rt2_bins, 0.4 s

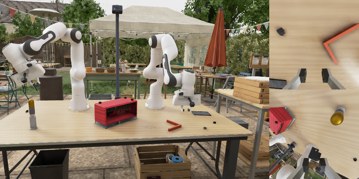R 443 -576 1062, -18 47 -86, -7 -88 -47, 21. L 538 469 884, 0 -1 -100, -1 -100 1, 32. Camera 1767 -82 1281, -97 14 -19, 13 99 2

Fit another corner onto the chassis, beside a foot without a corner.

0 139 198 129 135 153 91 194 164 190 112 127 127 129 153
